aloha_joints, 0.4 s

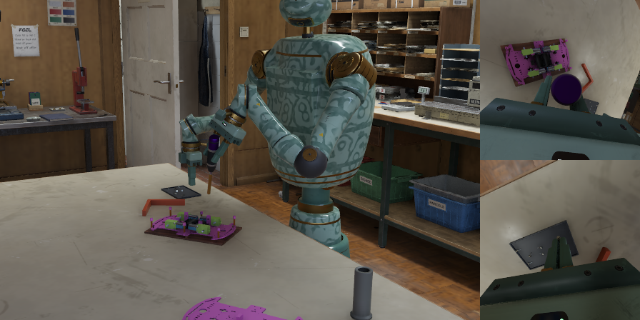R joints 3 47 -19 117 81 -115 76, 328 -328 53, -1 0 -100, 11 99 0, 2. L joints 44 17 -52 126 76 -131 132, 423 28 234, 45 -25 -86, 19 -91 37, 32. Torso joints 365. Base. Camera 1201 1593 626, -48 -85 -23, -87 49 1
[0.765, 0.303, -0.914, 2.196, 1.322, -2.286, 2.303, 0.29, 0.051, 0.822, -0.323, 2.044, 1.417, -2.004, 1.326, 0.02, 0.365, 0.000, 0.000, 0.000]

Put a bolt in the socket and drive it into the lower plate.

[0.765, 0.305, -0.906, 2.193, 1.328, -2.273, 2.286, 0.20, 0.156, 0.755, -0.372, 1.966, 1.586, -2.042, 1.579, 0.00, 0.365, 0.000, 0.000, 0.000]
